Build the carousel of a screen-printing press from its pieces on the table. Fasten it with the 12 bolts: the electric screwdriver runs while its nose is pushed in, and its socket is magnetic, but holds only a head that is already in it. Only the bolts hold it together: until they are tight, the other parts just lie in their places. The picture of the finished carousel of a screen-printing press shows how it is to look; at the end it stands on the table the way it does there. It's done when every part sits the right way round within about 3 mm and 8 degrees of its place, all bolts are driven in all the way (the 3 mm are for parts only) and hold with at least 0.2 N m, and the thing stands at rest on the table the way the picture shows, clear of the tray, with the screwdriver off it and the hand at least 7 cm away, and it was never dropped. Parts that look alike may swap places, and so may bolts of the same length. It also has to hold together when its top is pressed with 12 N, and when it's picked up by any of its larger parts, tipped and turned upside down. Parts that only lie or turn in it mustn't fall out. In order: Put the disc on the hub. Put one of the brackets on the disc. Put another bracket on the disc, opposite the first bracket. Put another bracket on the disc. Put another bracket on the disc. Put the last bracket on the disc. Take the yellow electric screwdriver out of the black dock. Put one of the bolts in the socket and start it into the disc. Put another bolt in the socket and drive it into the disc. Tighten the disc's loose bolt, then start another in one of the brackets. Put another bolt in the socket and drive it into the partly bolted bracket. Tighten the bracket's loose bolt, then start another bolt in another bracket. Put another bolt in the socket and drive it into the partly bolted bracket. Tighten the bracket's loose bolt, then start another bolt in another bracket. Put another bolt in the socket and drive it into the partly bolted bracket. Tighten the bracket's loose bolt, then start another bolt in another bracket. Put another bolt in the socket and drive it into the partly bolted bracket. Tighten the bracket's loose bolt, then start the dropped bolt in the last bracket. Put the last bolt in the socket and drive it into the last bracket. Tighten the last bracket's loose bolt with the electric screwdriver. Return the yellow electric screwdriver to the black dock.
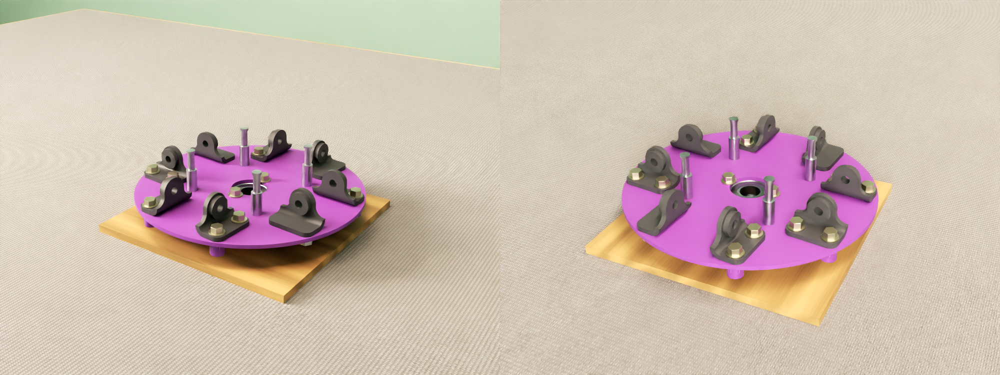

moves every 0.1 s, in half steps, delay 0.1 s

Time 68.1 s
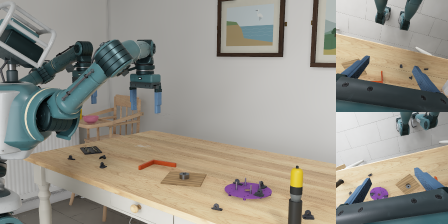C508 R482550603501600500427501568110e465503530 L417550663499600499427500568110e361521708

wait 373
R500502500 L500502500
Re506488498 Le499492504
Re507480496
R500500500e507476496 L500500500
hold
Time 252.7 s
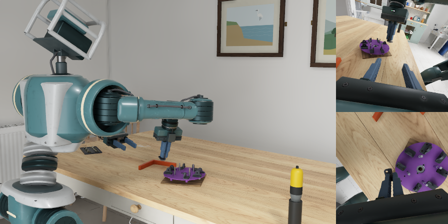C508 R500609666487598513596510525006e530546587 L461604695570525434432499427054e352573708

R531504477481558493500
R531506479481560491500e498484507
R530508481483556490500
R525512485487546491500
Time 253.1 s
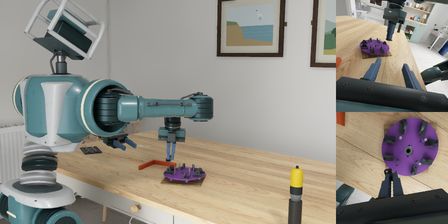C508 R506610661495600504599506486006e530543588 L461604695570525434432499427054e352572708

R517522487492532494500
R505526495495516497500
R498522501
R498512501
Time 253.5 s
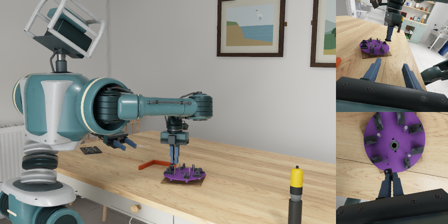C508 R509614659499600499594501467006e529545589 L461604695570525434432499427054e352572708

hold
hold
hold
hold
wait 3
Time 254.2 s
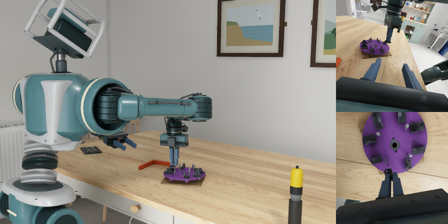C508 R509615659499600499595501467006e529545589 L461604695570525434432499427054e352572708

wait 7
R500506500
R502518501
R504530501
R504534501
R502530501
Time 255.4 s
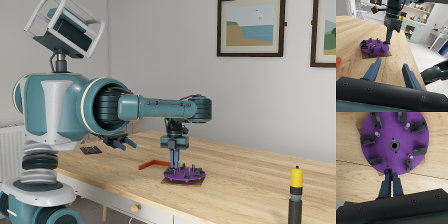C508 R510621659499600499595501467006e529548589 L461604695570525434432499427054e352572708

R501526502
R498520501
R498514501
R500508500
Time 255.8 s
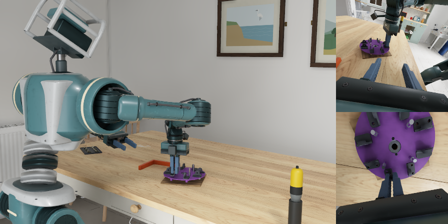C508 R510625660499600499595501467006e528550590 L461604695570525434432499427054e352572708

R502506499
R502506499
hold
hold
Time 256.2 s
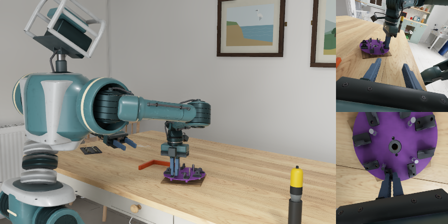C508 R510626660499600499595501467006e528551590 L461604695570525434432499427054e352572708

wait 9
R500500500500500500515
R500500500500500500510
hold
hold
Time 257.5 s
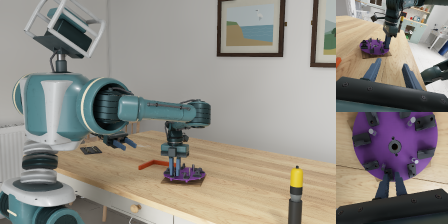C508 R510626660499600499595501467016e528551590 L461604695570525434432499427054e352572708

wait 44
R500496500
R500486500
R500476500
R500468500
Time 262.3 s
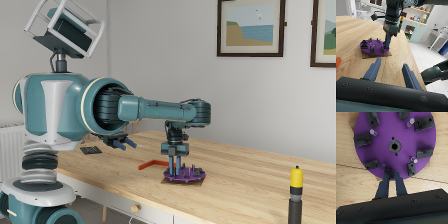C508 R510623660499600499595501467016e528549589 L461604695570525434432499427054e352572708

R502460499500500500540
R505444495500500500540
R512434484500500500540
R526428466500500500535
